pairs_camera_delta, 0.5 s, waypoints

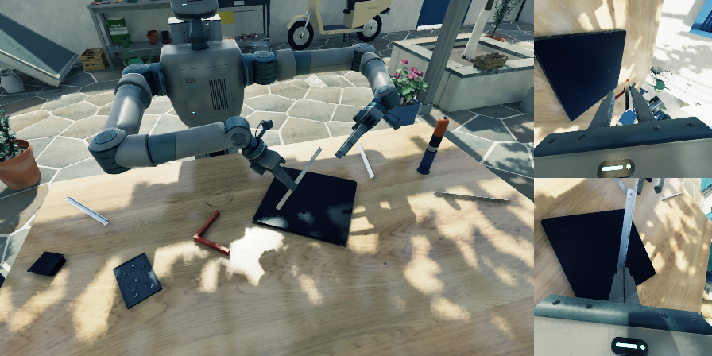R 78 24 914, 61 56 56, 54 23 -81, 1. L 250 -85 962, -65 75 -13, 5 -13 -99, 39. Base. Camera 743, -3 -76 -64

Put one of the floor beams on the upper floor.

R: position x=-6 y=+39 z=-7 rotation rx=+3.8 ry=+11.8 rz=+35.2 grip=-1 | L: position x=+0 y=+0 z=+0 rotation rx=-0.1 ry=+0.0 rz=-0.1 | base forward=+0 left=+0 turn_left=+0.0
